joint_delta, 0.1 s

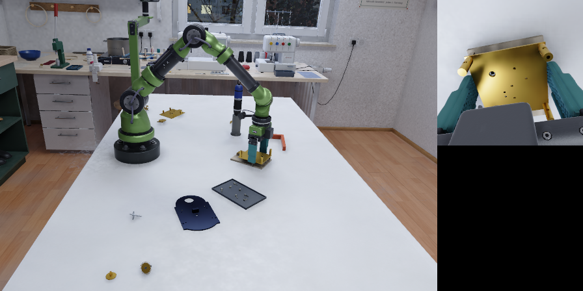R joints 5 38 -2 96 -12 54 12, 452 -51 30, 0 0 -100, -57 -82 0, 87. Camera 222 -1189 571, 7 91 -41, 100 -5 4

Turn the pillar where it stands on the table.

R482497470511527494596490
